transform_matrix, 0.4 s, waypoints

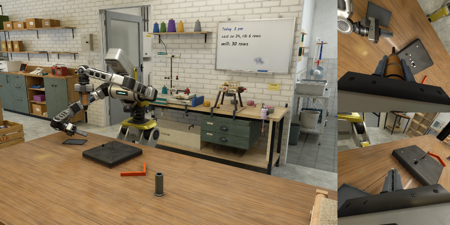R 438 -46 86, -50 77 -40, 57 64 51, 3. L 458 1 316, 0 0 -100, -55 83 -1, 35. Base. Camera 1606 1366 666, -82 -52 -24, -54 84 0
right matrix: -0.651 0.569 -0.502 0.438 -0.028 0.643 0.766 -0.046 0.759 0.513 -0.402 0.086; gripper: 0.003
left matrix: -0.832 -0.554 0.002 0.458 -0.554 0.832 -0.005 0.001 0.001 -0.005 -1.000 0.316; gripper: 0.035
base: 0.000 0.000 0.000

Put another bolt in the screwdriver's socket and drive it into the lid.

right matrix: -0.490 0.781 -0.386 0.445 0.073 0.478 0.875 -0.035 0.869 0.401 -0.291 0.090; gripper: 0.000
left matrix: -0.832 -0.555 0.004 0.458 -0.555 0.832 -0.005 0.001 0.000 -0.006 -1.000 0.317; gripper: 0.025
